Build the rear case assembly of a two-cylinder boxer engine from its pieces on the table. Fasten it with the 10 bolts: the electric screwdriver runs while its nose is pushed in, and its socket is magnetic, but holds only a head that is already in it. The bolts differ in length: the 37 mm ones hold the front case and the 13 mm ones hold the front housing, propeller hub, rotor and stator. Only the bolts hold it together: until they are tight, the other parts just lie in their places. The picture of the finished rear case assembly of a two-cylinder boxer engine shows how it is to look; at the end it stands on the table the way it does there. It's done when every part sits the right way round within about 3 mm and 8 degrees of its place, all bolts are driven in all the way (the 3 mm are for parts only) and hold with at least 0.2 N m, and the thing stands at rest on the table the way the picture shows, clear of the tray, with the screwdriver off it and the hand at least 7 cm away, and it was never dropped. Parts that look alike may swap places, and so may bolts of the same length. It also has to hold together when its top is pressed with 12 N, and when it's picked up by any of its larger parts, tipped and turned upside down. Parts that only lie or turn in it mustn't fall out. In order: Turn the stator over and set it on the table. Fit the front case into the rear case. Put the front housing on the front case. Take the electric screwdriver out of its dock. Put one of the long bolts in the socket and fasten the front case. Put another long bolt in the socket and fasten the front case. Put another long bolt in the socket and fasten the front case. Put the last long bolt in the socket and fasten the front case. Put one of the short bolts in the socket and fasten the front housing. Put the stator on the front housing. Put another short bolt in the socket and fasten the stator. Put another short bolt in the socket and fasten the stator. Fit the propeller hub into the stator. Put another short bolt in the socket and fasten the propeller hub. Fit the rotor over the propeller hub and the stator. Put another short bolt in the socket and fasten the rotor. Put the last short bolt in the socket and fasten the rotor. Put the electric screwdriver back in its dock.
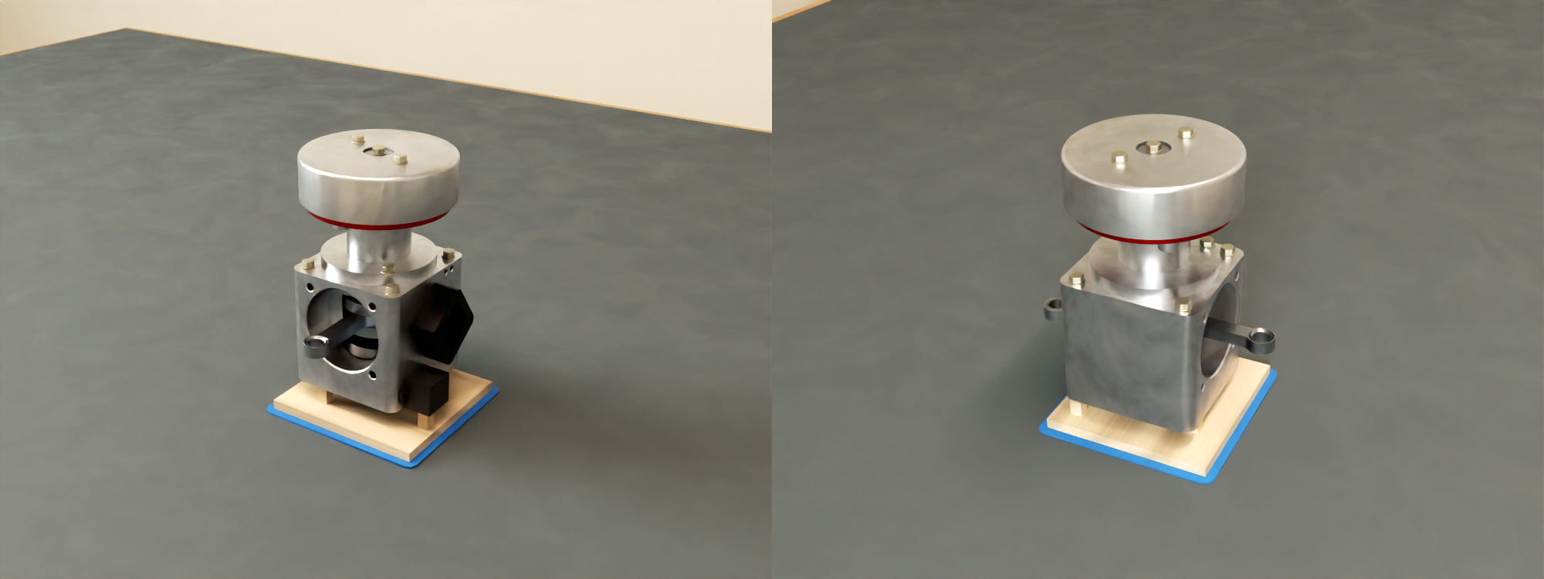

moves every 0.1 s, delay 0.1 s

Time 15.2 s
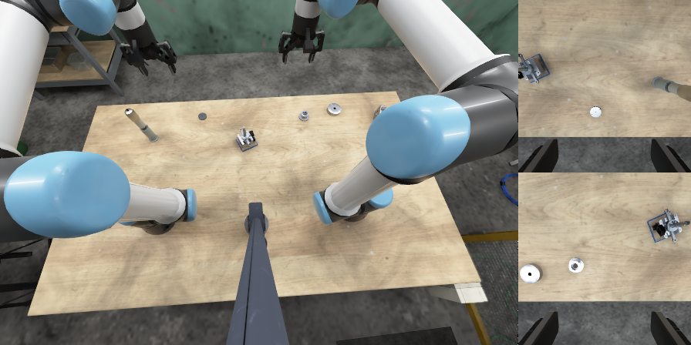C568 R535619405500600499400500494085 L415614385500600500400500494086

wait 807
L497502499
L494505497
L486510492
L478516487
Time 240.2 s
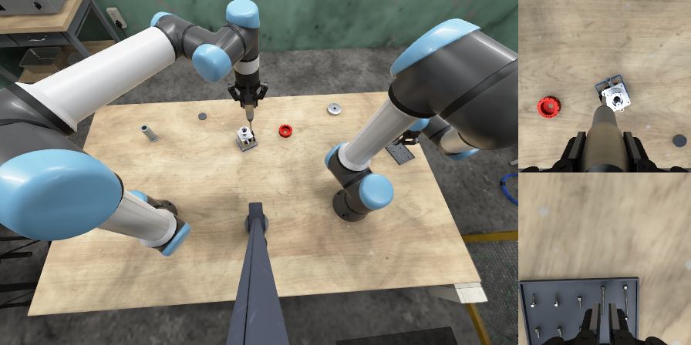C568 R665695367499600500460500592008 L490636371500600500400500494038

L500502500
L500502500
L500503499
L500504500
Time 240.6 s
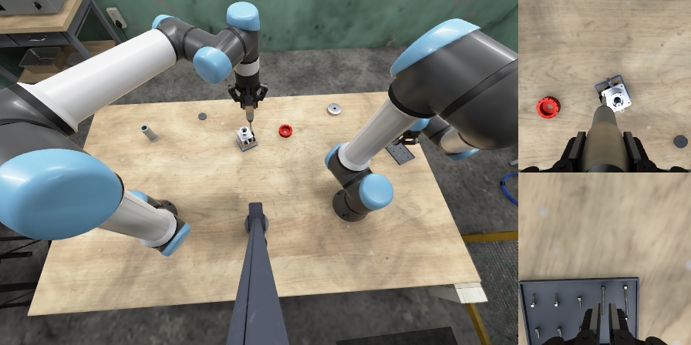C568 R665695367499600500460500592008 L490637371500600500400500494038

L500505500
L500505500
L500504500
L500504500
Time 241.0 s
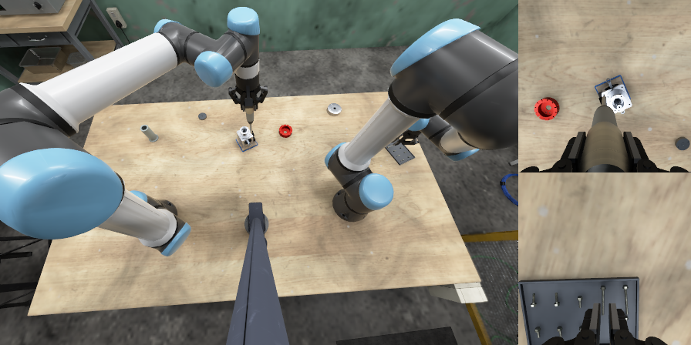C568 R665695367499600500460500592008 L490640371500600500400500494038

L500504500
L500504500
L500504500
L500504500
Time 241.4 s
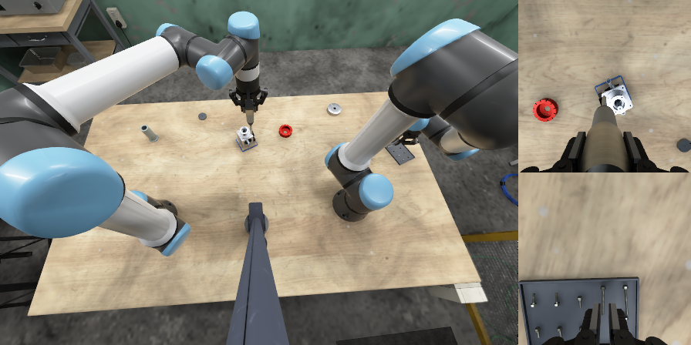C568 R665695367499600500460500592008 L490642371500600500400500494038

L500504500
L500504500
L500503500
L500501500
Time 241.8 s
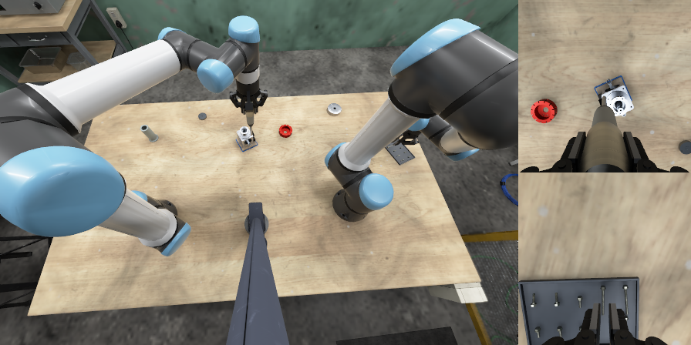C568 R665695367499600500460500592008 L490644371500600500400500494038

L500499500
hold
hold
hold
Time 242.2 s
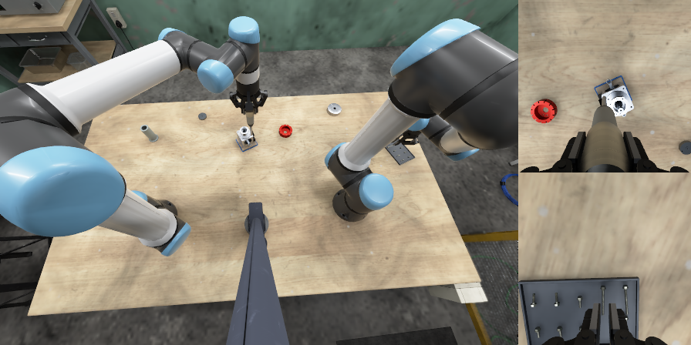C568 R665695367499600500460500592008 L490644371500600501400500494038

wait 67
R500502500 L500500500
R500506499 L500501500
R500510499 L500502500
R501513499500501500500 L500504500
R500514499 L500506500
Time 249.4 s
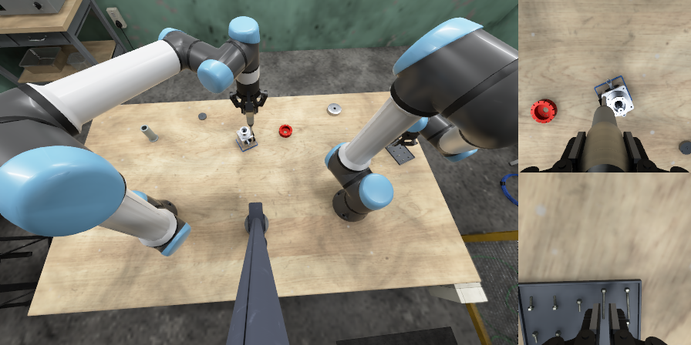C568 R666698366499600500460500592008 L490645371500600500400500494038

R500510500 L500506500
R500506500 L500506500
R500504500
hold
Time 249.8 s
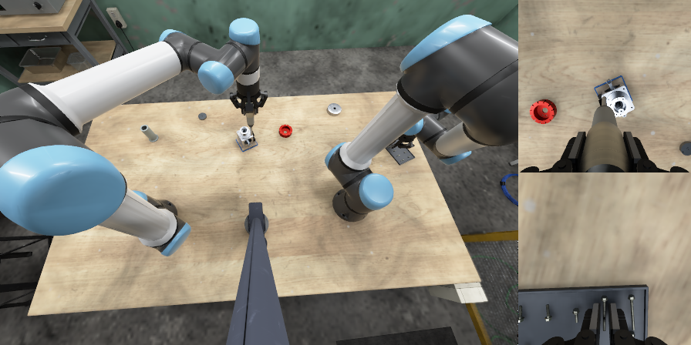C568 R666702366499600500461500592008 L490645371500600500400500494038

hold
hold
L499505499
hold
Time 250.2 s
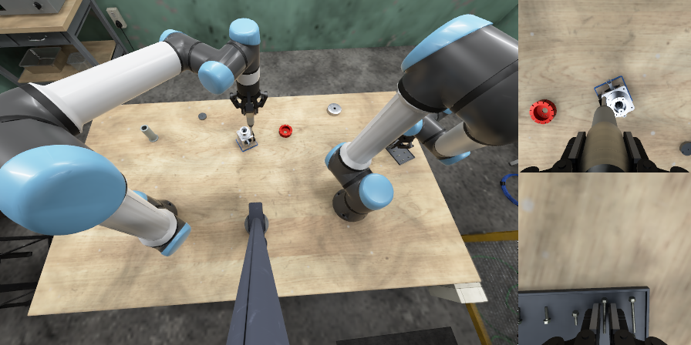C568 R666703366499600500461500592008 L490646371500600500400500494038

hold
L500505500
hold
hold
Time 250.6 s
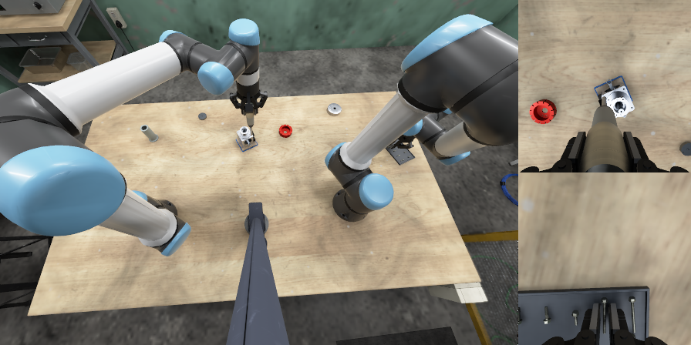C568 R666703366499600500461500592008 L490646371500600500400500494038

hold
hold
hold
hold
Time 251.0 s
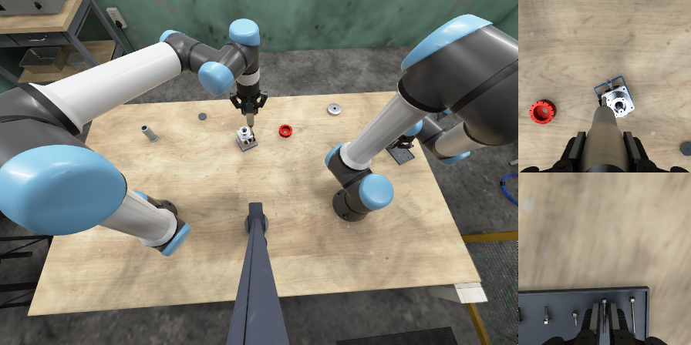C568 R666703366499600500461500592008 L490646371500600500400500494038

hold
hold
hold
R500500500500500500491
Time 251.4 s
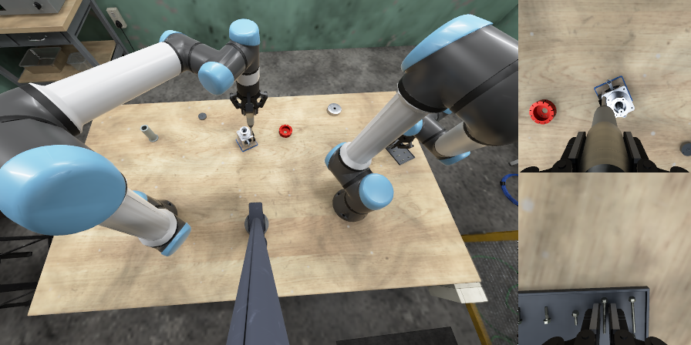C568 R666703366499600500461500592008 L490646371500600500400500494038

hold
hold
hold
hold
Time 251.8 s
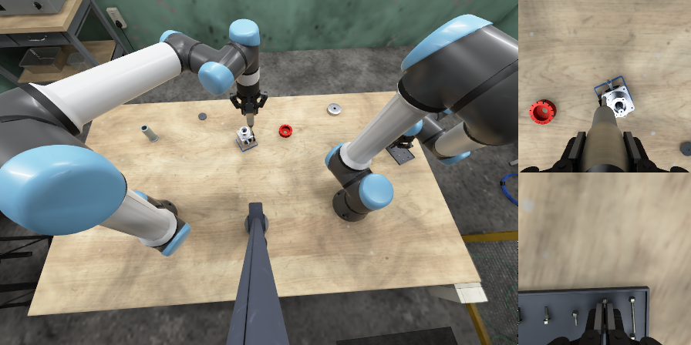C568 R666703366499600500461500592002 L490646371500600500400500494038

hold
hold
hold
hold
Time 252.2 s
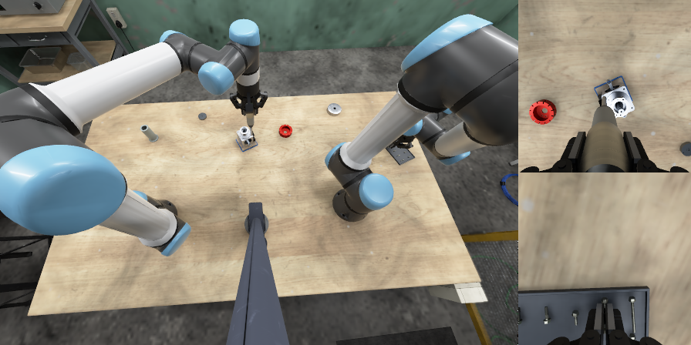C568 R666703366499600500461500592002 L490646371500600500400500494038

hold
hold
hold
hold
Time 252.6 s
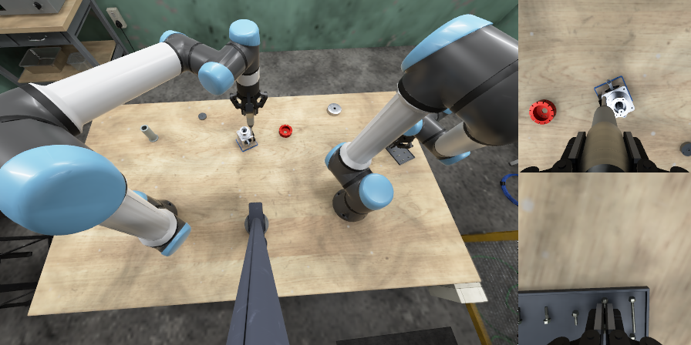C568 R666703366499600500461500592002 L490646371500600500400500494038

hold
hold
hold
hold
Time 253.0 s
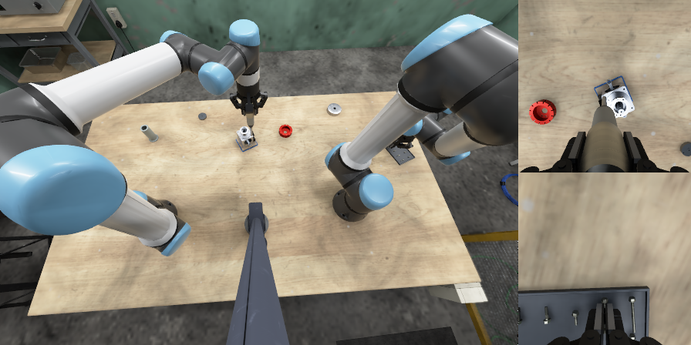C568 R666703366499600500461500592002 L490646371500600500400500494038

hold
hold
hold
hold
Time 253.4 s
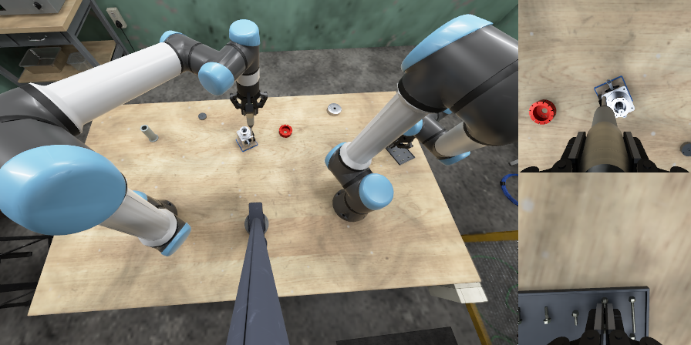C568 R666703366499600500461500592002 L490646371500600500400500494038

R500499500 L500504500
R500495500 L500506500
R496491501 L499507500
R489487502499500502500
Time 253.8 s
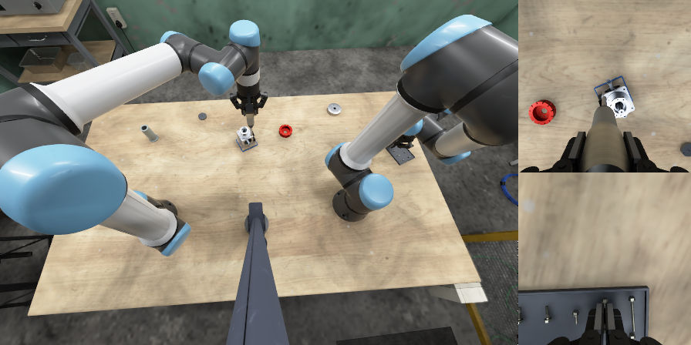C568 R666702366499600500461500592002 L490647371500600500400500494038

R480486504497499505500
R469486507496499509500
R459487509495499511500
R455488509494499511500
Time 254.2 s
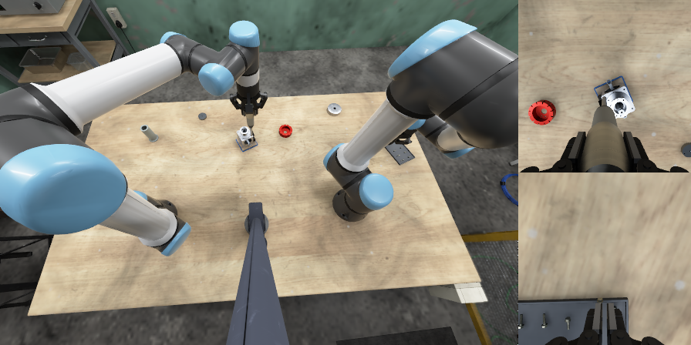C568 R657696368492600497460500592004 L490647371500600500400500494038

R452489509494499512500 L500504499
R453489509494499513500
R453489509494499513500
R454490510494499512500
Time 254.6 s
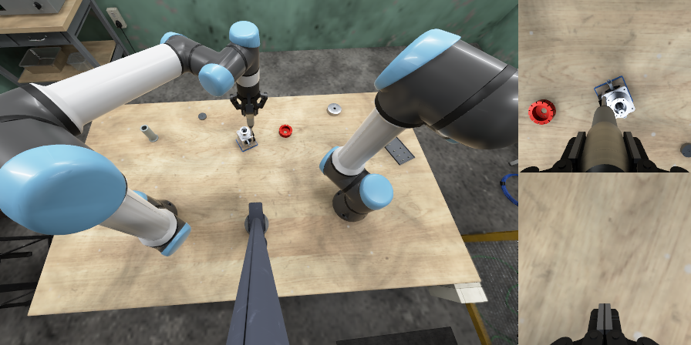C568 R636691372476596488459502591000 L490647371500600501400500494038

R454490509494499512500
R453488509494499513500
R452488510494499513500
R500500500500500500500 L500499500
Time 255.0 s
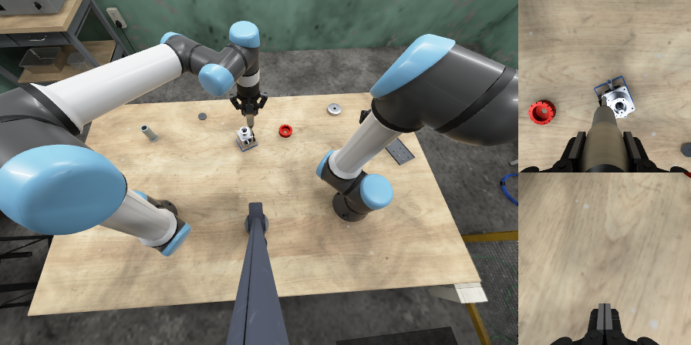C568 R616686376461590479457503590000 L490647371500600501400500494038

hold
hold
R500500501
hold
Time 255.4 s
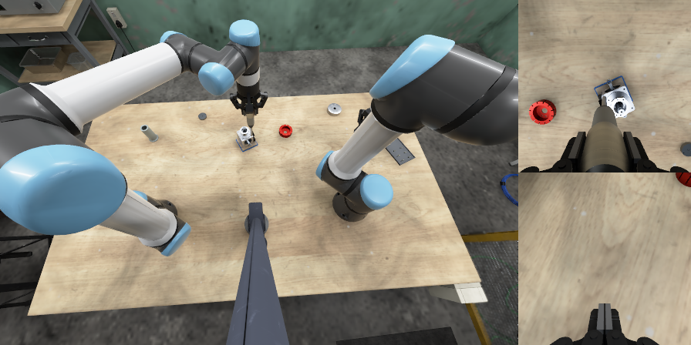C568 R616686376461590479457503590000 L490646371500600500400500494038

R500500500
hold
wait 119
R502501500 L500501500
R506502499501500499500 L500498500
